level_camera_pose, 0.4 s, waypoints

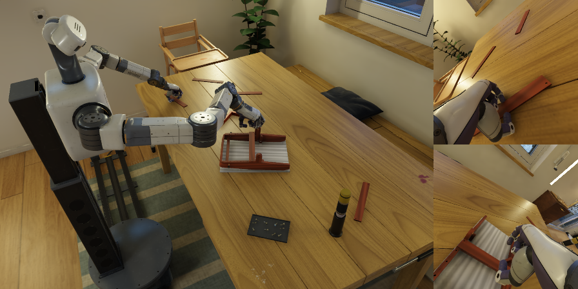R 94 876 1181, 0 100 0, 100 0 -8, 21, tips 17 21 106, 17 72 107, 7 43 75, -10 40 66, -21 39 59. L -329 1042 1734, 0 100 0, -77 0 -64, 13, tips 16 -27 106, 18 -65 107, 6 -45 63, -10 -42 56, -21 -41 51. Base. Camera 1037, -4 63 78, 100 7 0
R524719545500600500600500492021t500500500i500500500m500500500r500500500l500500500 L418760684500600500423500436013t500500500i500500500m500500500r500500500l500500500 B500500500

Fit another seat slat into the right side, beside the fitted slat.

R523719546496600501599504490024t500498500i500502500l500501499 L418760684500600500423500436000t501492498i501506498
